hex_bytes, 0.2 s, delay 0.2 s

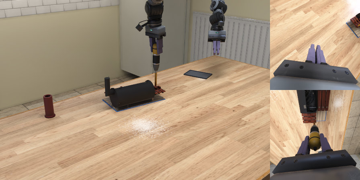R 103 409 1518, 9 99 7, -64 0 77, 35. L 448 474 1705, -10 77 -62, -98 1 18, 8. Base. Camera 647, 0 38 93, 100 1 0

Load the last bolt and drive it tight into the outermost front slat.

8187FE7FB800800800FFF800800800800800800E81800800800
